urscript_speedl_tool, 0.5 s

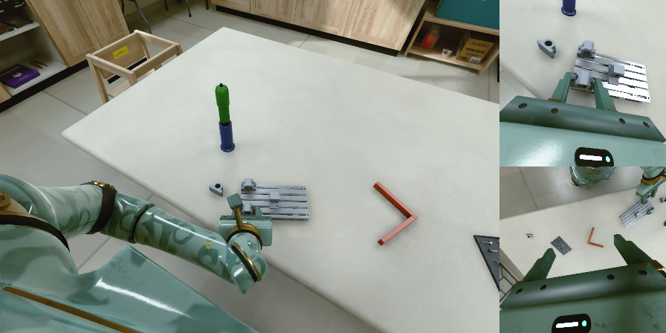R 309 136 95, 0 100 1, -87 0 50, 110. L -7 557 291, 3 60 80, 100 -1 -3, 41. Base. Camera 604, 0 79 61, 100 0 0

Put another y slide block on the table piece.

speedl(in_tool([0.000, 0.000, 0.000, 0.00, 0.00, 0.00]), a=5) # right
rq_move(0) # right
speedl(in_tool([-0.011, 0.000, 0.012, -0.02, 0.00, 0.02]), a=5) # left
rq_move(183) # left
set_base([0.000, 0.000, 0.000])
